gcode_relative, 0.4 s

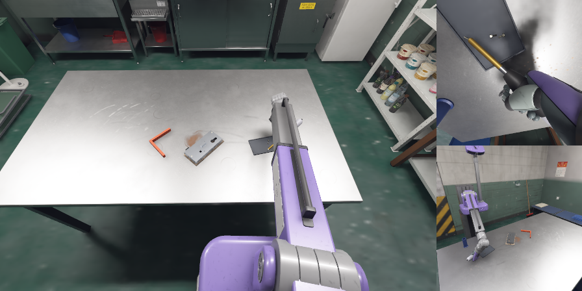R 659 -215 39, -74 -60 -31, 36 3 -93, 0, tips 37 65 102, 19 31 73, 5 29 74, -9 26 69, -20 27 69. Base. Head 1 55. Camera 29 172 894, 57 1 -82, 2 -100 0

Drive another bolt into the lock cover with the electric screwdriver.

G91 G1 X-1.5 Y8.8 Z-0.2
